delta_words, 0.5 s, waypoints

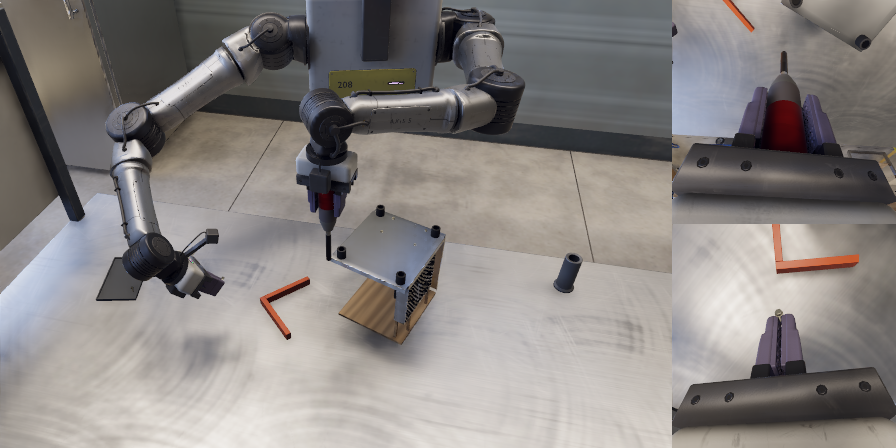R -270 839 802, 56 77 29, 58 -12 -80, 2. L -18 583 758, 0 100 0, 95 0 -30, 34. Base. Camera 960, 0 64 77, 100 1 0

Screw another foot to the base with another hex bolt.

R right 114 up 36 near 42 tipaway 12 cw 8 tipright 15 close 2 L left 18 up 2 near 29 tipnear 1 close 34
